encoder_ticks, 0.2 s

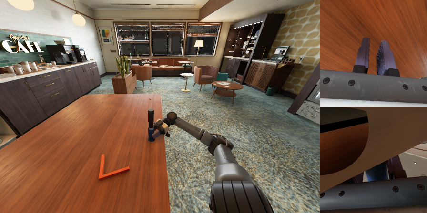R joints -28 60 42 89 133 -76 105, 379 -580 43, 59 75 -30, -79 62 0, 39. L joints 109 34 -109 62 108 -89 86, 662 299 140, 0 0 -100, -87 50 0, 17. Torso joints 113. Base. Head -74 29. Camera 186 -88 530, 24 -84 -48, -96 -27 0
1731,2734,2530,3064,3563,1178,3240,39,3283,2430,803,2757,3274,1031,3028,17,113,0,0,2048,1204,2375

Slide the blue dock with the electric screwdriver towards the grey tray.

1706,2713,2561,3100,3559,1169,3252,1,3283,2434,802,2765,3274,1032,3031,17,113,0,0,2048,1204,2375
